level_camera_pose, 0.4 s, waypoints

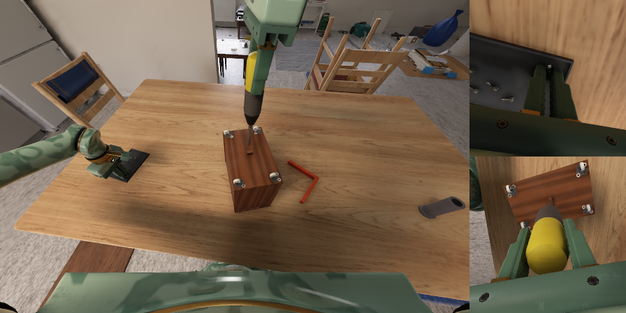R 37 151 284, -9 100 -1, -13 0 99, 37. L -442 548 308, 0 100 0, -27 0 -96, 7. Base. Head 0 54. Camera 563, 0 81 59, 100 0 0
R509538321491600499487500599037 L390637327500600500473500404007 B500500500 E500500

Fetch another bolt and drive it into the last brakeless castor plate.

R509537321491600499487500599000 L390637327500600500473500404004 E500499
